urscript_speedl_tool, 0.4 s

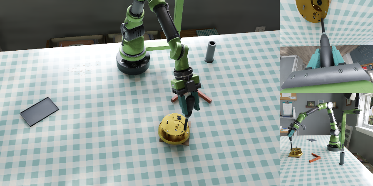R 184 993 767, 23 82 -53, 92 0 39, 39. Camera 1974, 0 76 65, 100 0 0

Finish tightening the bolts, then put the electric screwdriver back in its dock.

speedl(in_tool([0.005, 0.000, 0.010, 0.00, 0.00, 0.00]), a=5)
rq_move(176)
